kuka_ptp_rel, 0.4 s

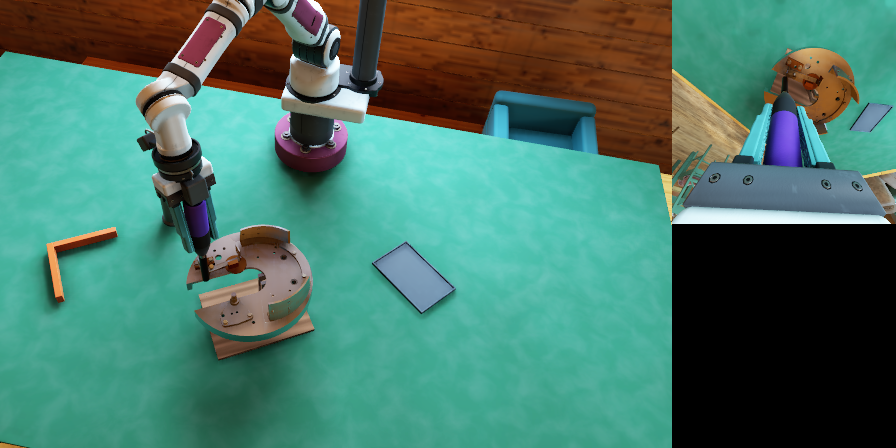R joints 16 35 72 -12 82 -94, 487 -90 232, 14 16 -98, -77 63 0, 35. Camera 1067 175 1042, -63 -6 -77, -18 98 7

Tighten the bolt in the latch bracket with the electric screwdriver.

PTP_REL {A1 0.14, A2 -0.19, A3 0.89, A4 0.15, A5 -0.56, A6 -0.23}
GRIP(0.0)
